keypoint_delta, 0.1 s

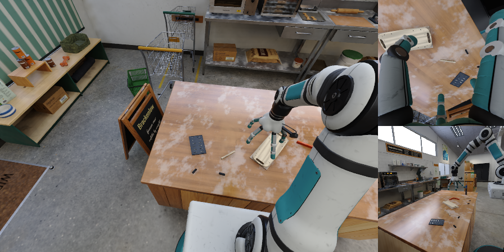R 362 660 458, 0 100 -1, -96 0 28, 149, tips 0 -83 147, 113 -36 129, 48 67 147, -48 67 147, -113 -36 129. Base. Camera 960, 0 78 62, 100 0 0

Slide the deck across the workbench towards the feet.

R531546501475500488524499518t500509500i500500500m494491500r506491500l500500500 B500500500
